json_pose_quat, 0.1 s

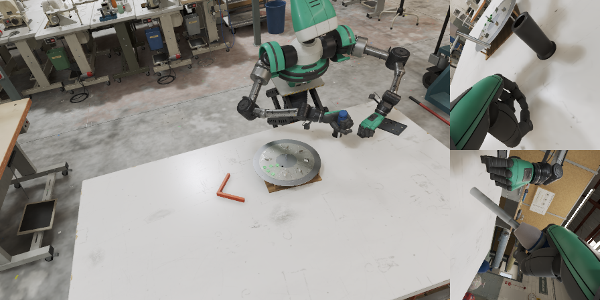R 668 -73 180, 91 27 -31, -24 96 12, 0, tips 35 64 103, 20 37 69, 6 35 69, -9 31 65, -21 30 63. L 560 100 10, 13 -1 -99, -8 100 -2, 0, tips 18 -39 106, 20 -52 108, 6 -45 63, -10 -42 56, -22 -42 51. Base. Camera 1561 -770 1064, -75 12 -66, 26 96 -13
{"right": {"position": [0.668, -0.073, 0.180], "rotation": [0.574, -0.067, 0.807, 0.119], "gripper": 0.000, "thumb": [0.035, 0.064, 0.103], "index": [0.020, 0.037, 0.069], "middle": [0.006, 0.035, 0.069], "ring": [-0.009, 0.031, 0.065], "little": [-0.021, 0.030, 0.063]}, "left": {"position": [0.560, 0.100, 0.010], "rotation": [0.063, -0.043, 0.997, -0.006], "gripper": 0.000, "thumb": [0.018, -0.039, 0.106], "index": [0.020, -0.052, 0.108], "middle": [0.006, -0.045, 0.063], "ring": [-0.010, -0.042, 0.056], "little": [-0.022, -0.042, 0.051]}, "base": [0.000, 0.000, 0.000]}

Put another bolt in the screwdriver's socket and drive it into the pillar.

{"right": {"position": [0.687, -0.033, 0.155], "rotation": [0.495, -0.037, 0.848, 0.187], "thumb": [0.034, 0.066, 0.102], "index": [0.021, 0.045, 0.057], "middle": [0.005, 0.043, 0.058], "ring": [-0.010, 0.040, 0.052], "little": [-0.021, 0.039, 0.047]}, "left": {"position": [0.556, 0.103, 0.011], "rotation": [0.108, 0.016, 0.994, -0.009], "thumb": [0.018, -0.044, 0.103], "index": [0.020, -0.047, 0.105], "middle": [0.006, -0.044, 0.063], "ring": [-0.011, -0.043, 0.056], "little": [-0.021, -0.042, 0.051]}}
